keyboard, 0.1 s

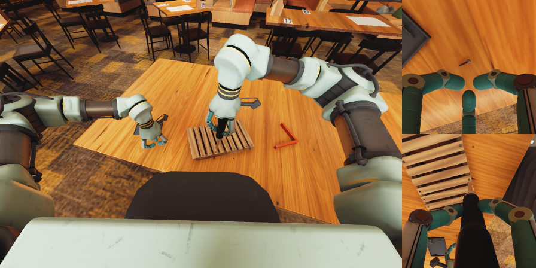R 69 382 302, -3 100 -1, -52 -3 -86, 22, tips 0 -16 146, 23 9 146, -13 9 146. L -218 563 348, 0 100 0, 98 0 -19, 14, tips 0 15 132, 13 -8 132, -13 -8 132. Base. Camera 598, 0 81 58, 100 0 0

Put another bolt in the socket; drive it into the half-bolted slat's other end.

R> x15 L> d4 r3 w6 e1 x9 thumb 0 -2 -1 index -3 2 -2 middle 3 2 -2
